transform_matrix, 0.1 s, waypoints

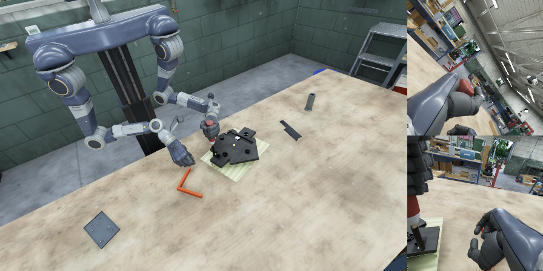R 364 106 113, 25 43 -87, 96 -23 16, 1, tips 18 35 106, 19 59 108, 6 43 74, -10 40 66, -22 39 59. L 367 164 268, 27 -96 13, -96 -28 -8, 0, tips 36 -63 102, 19 -35 72, 5 -33 71, -9 -30 66, -22 -29 64. Base. Camera 941 -76 829, -67 30 -68, 50 86 -12
right matrix: 0.127 0.960 0.250 0.364 0.874 -0.227 0.430 0.106 0.470 0.164 -0.867 0.113; gripper: 0.001; thumb: 0.018 0.035 0.106; index: 0.019 0.059 0.108; middle: 0.006 0.043 0.074; ring: -0.010 0.040 0.066; little: -0.022 0.039 0.059
left matrix: -0.114 -0.957 0.267 0.367 0.100 -0.278 -0.955 0.164 0.988 -0.083 0.127 0.268; gripper: 0.000; thumb: 0.036 -0.063 0.102; index: 0.019 -0.035 0.072; middle: 0.005 -0.033 0.071; ring: -0.009 -0.030 0.066; little: -0.022 -0.029 0.064
base: 0.000 0.000 0.000

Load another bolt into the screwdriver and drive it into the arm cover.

right matrix: 0.128 0.958 0.256 0.365 0.871 -0.232 0.433 0.106 0.474 0.167 -0.864 0.113; thumb: 0.018 0.036 0.106; middle: 0.006 0.044 0.074; little: -0.021 0.040 0.059
left matrix: -0.109 -0.958 0.266 0.367 0.097 -0.277 -0.956 0.166 0.989 -0.078 0.123 0.267; gripper: 0.001; thumb: 0.034 -0.065 0.101; index: 0.021 -0.044 0.057; middle: 0.005 -0.046 0.058; ring: -0.010 -0.043 0.053; little: -0.021 -0.039 0.047
